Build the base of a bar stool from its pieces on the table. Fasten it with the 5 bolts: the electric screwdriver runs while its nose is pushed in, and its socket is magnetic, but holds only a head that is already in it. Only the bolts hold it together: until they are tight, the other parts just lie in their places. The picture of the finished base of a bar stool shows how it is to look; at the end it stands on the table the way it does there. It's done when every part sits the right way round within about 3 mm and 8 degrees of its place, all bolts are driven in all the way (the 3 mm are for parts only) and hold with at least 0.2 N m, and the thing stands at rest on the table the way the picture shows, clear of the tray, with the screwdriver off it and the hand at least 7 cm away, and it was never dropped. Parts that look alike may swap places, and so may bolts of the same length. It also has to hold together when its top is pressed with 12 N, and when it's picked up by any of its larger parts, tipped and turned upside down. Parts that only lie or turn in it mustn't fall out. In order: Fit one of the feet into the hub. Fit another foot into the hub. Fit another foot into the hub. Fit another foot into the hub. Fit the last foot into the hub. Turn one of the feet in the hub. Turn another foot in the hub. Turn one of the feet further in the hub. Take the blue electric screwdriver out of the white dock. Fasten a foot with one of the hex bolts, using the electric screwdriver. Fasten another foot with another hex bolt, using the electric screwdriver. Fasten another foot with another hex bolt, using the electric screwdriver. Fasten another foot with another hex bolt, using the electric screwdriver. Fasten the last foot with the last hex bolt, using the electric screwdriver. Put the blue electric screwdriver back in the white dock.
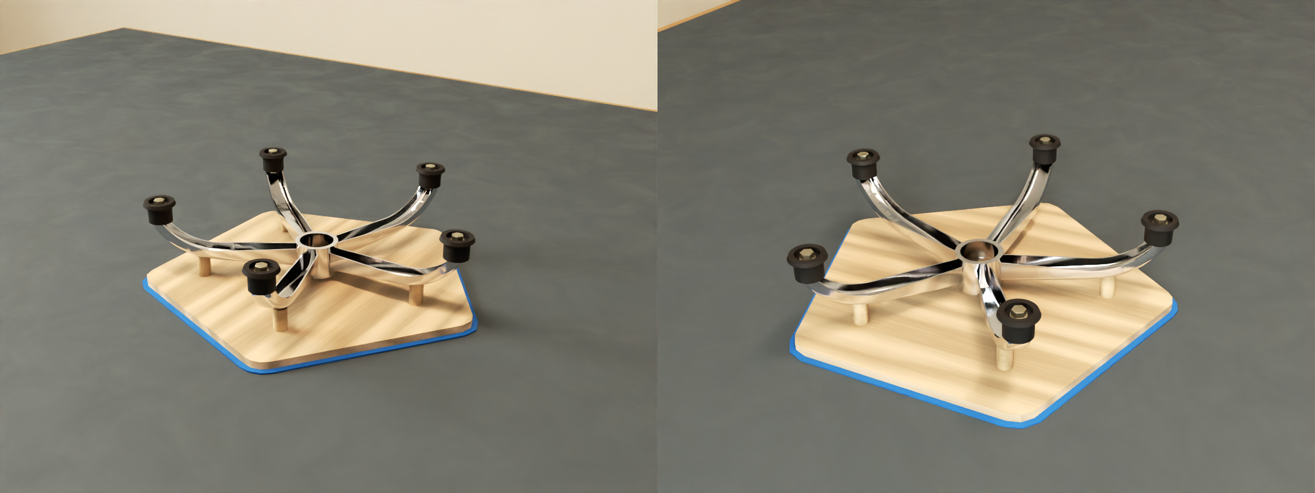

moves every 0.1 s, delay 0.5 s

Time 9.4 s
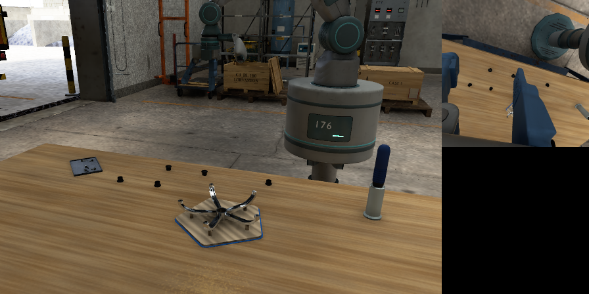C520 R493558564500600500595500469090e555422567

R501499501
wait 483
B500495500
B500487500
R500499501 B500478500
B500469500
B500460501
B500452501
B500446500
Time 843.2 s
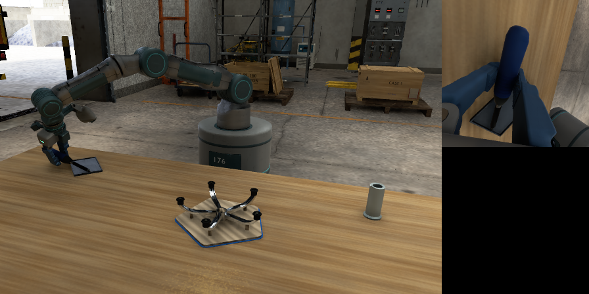C520 R358620551491590542544465583028e439534576

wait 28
R501497501501501502500
R502496500501501504500
R503494500502500505500
R503494500502500505500
R503494499502500504500
R503494499502500504500
R503495500502500504500
R502495501501500504500
R501494501501500505500
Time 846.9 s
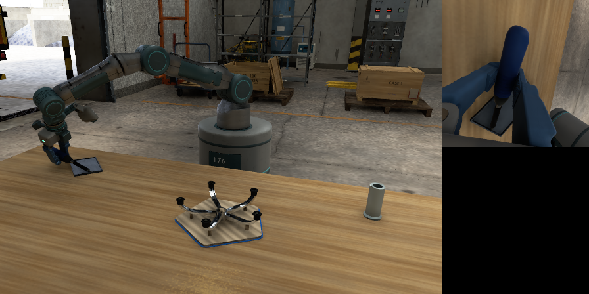C520 R359619551488589544546466582028e440532575

R502494500502500505500
R503494500502500504500
R503495500502501504500
R502495500
hold
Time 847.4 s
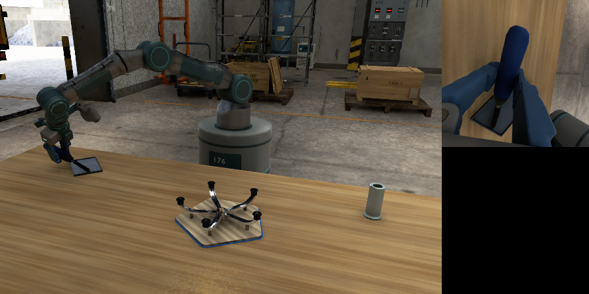C520 R360617550482587546548467581028e443527574

hold
hold
hold
hold
hold
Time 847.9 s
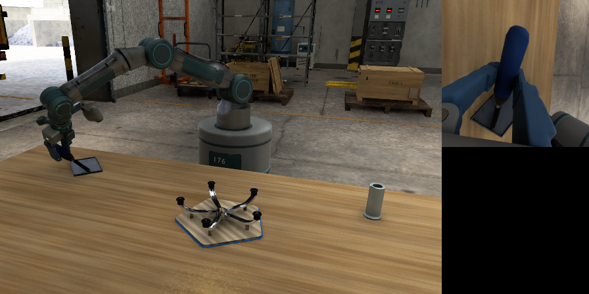C520 R360615550478585548550467580028e444526574

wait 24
R502497500
R502495500
R501494500500500501500
R501494500
R501494501
hold
hold
hold
hold
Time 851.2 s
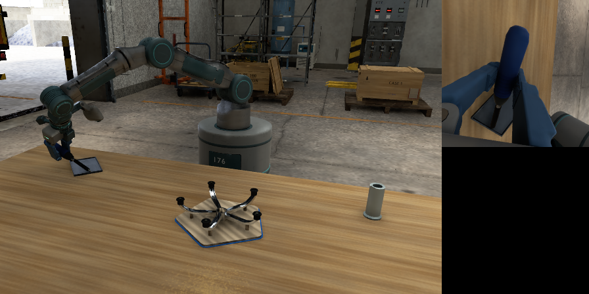C520 R360614550478584549550467580028e445525574

hold
hold
hold
hold
hold
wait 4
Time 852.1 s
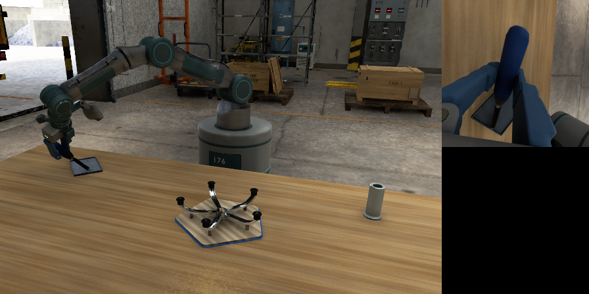C520 R360613550478584549550467580028e445525574

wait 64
R502497500
R502494500
R503490500
R507484497499499502500
R513480493499497504500
R523477486499495506500
R532478482499494507500
R539480478498493509500
R543482476498492509500
